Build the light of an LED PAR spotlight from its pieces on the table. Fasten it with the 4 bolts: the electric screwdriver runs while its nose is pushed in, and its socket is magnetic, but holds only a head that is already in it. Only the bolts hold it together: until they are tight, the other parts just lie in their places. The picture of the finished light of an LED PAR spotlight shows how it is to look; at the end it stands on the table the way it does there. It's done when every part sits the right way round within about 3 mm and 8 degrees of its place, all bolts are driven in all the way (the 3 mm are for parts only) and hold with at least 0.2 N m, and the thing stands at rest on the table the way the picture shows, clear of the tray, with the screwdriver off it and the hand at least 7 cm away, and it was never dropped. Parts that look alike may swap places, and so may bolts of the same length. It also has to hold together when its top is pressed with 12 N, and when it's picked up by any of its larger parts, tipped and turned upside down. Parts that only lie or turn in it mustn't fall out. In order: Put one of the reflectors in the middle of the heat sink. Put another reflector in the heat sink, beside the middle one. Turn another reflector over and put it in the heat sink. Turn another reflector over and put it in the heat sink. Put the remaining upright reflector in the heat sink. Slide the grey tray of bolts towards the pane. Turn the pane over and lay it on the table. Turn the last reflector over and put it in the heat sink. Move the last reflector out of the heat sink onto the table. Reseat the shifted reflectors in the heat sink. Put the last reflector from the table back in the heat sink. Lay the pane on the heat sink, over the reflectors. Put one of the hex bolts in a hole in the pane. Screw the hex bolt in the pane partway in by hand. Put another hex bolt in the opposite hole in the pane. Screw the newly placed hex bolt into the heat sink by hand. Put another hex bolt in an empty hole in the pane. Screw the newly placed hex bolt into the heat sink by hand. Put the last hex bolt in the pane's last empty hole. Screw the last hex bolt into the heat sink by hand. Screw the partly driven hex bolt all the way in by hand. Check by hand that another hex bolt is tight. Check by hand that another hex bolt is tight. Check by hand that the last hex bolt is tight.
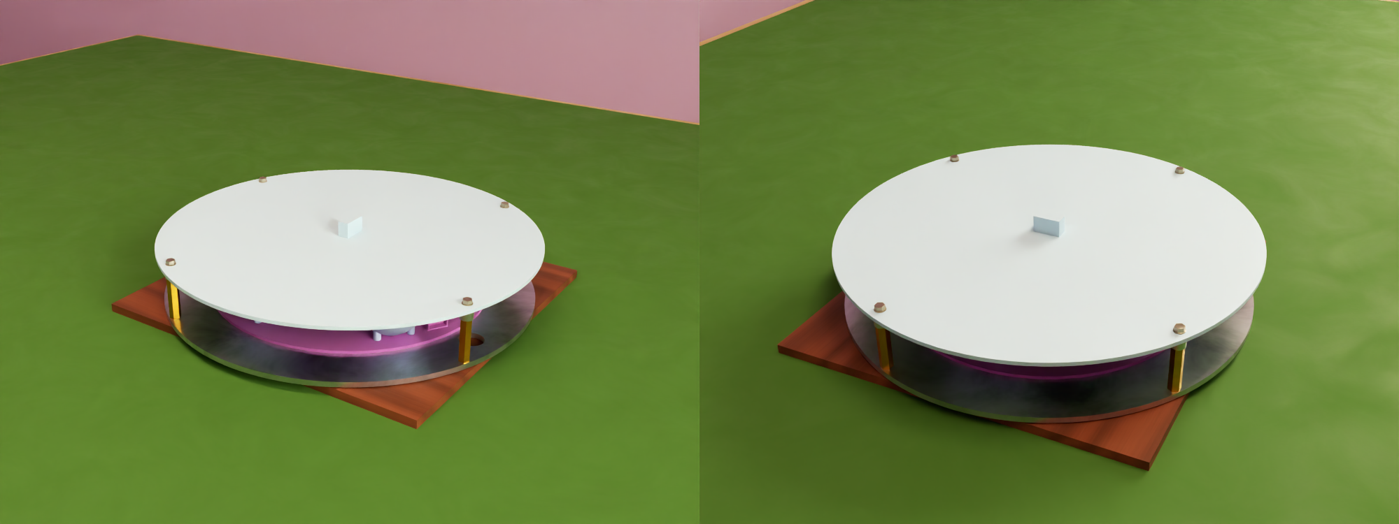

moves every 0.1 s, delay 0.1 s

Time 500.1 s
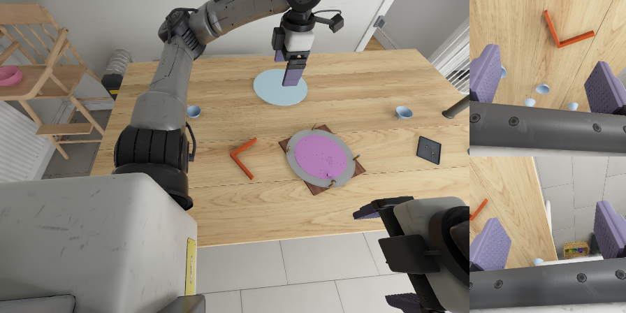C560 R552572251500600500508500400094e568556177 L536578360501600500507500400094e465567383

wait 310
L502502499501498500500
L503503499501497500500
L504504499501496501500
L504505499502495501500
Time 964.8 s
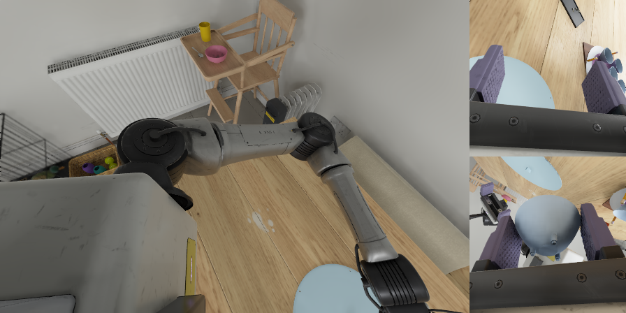C560 R598612127478560577455563438066e528593099 L590614202538534414428453449088e549599320

R502484552518490490500 L509483497487502486500
R501483551518491490500 L507483496487502486500
R501483551518492489500 L507483497488502486500e489526494
R503484552518493489500 L507482497488501486500
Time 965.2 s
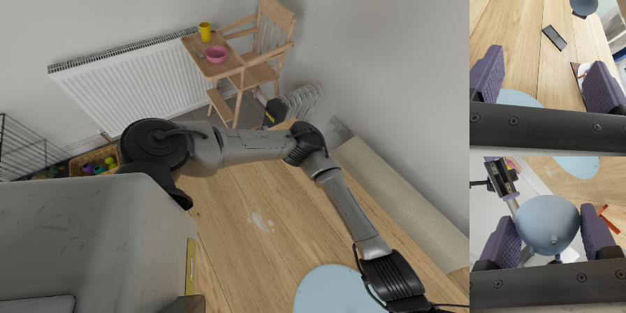C560 R599605148474543587474583451066e531600104 L593607200540510409418460460088e545608319

R503485551518495489500 L508482497487501486500
R503484551518495488500 L508482495487502486500
R503484549518496488500 L508482494488502486500
R503483549518496488500 L508483491490501488500
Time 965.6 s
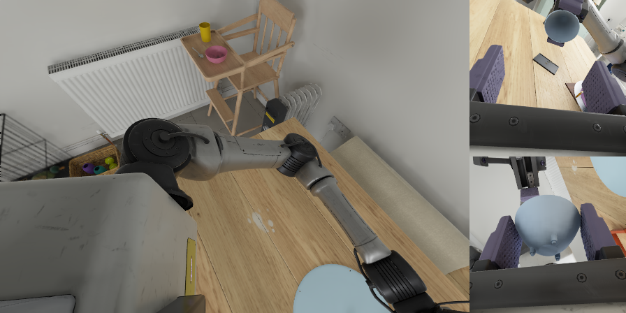C560 R600599169473524593492596473066e535608113 L596600199537486408410471468088e544615314

R502485545517496489500 L507487489492501491500
R501487537514496491500 L506490488495501495500
R501490526510498494500 L504494489497500497500
R501495513505499497500 Le502498494
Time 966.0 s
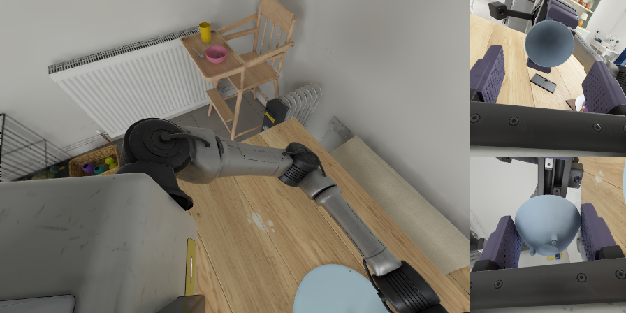C560 R601594185470509595506600493066e539614122 L599595194534475409407477471088e545616308

hold
hold
L501500500
R500500500
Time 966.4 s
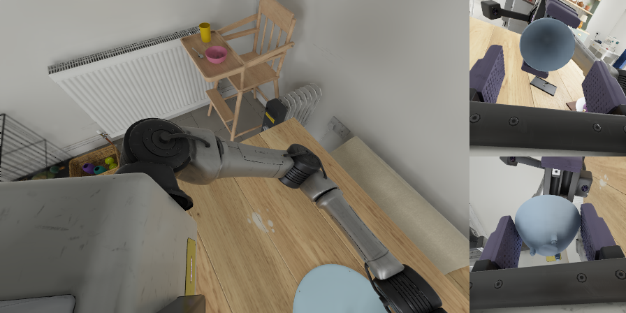C560 R601594186470508595506600494066e540615123 L599596194534474410407477471088e545616308

hold
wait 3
B500500499
B496498492
B488495480
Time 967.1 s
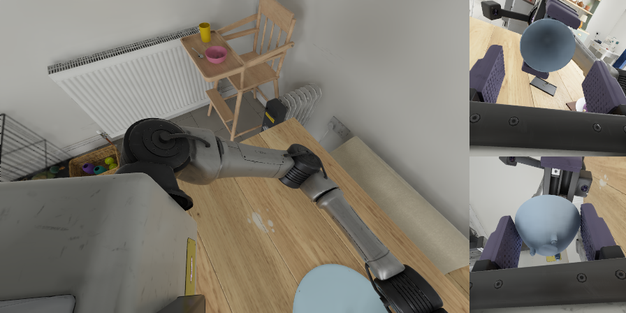C560 R601594186470508595507600494066e540615123 L599596194534474410407477471088e545616307

B479490465
B471486450
B465482438
B461478431
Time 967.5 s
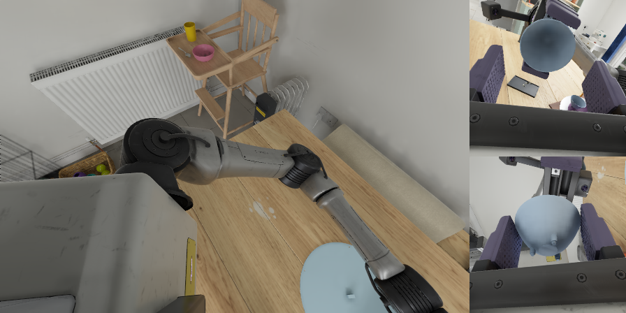C560 R601594186470508595507600494066e540615123 L599596194534474410407477471088e545615308

B459473426
B459471424
B462470425
B466470430
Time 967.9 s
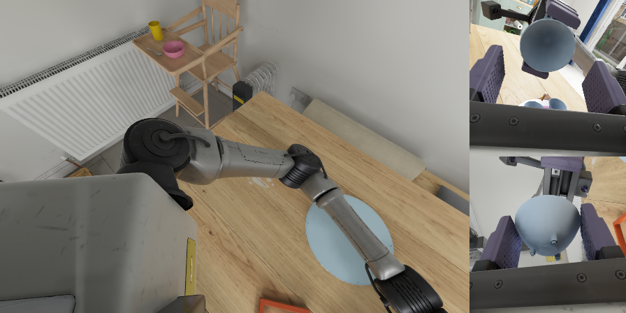C560 R601594186470508595506600494066e540615123 L599596193534474410407477471088e545615308

B472472438
B478476449
B485481461
B491488477
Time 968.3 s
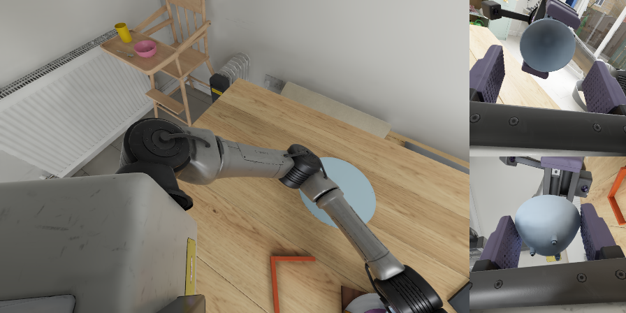C561 R601594186470508595506600494066e540615123 L599596193534474410407477471088e545615308

B497496491
hold
hold
hold
